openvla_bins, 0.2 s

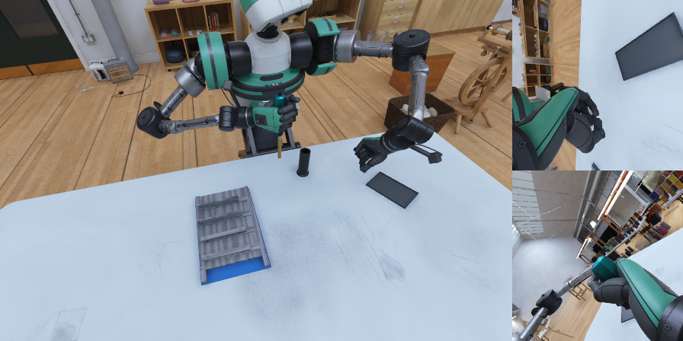R 124 -194 692, 90 -39 21, 40 51 -77, 0, tips 36 65 101, 20 36 70, 6 35 70, -9 30 67, -21 28 66. L 334 -4 785, -50 69 52, -29 43 -85, 0, tips 18 -37 106, 19 -57 108, 6 -44 74, -10 -40 66, -21 -40 59. Base. Camera 694, -5 -70 -71

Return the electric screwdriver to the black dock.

151 111 145 126 109 109 0 128 128 128 128 128 128 128 128 128 128 128 128 128 128 128 128 128 128 128 128 128 0 128 128 128 128 128 128 128 128 128 128 128 128 128 128 128 128 128 128
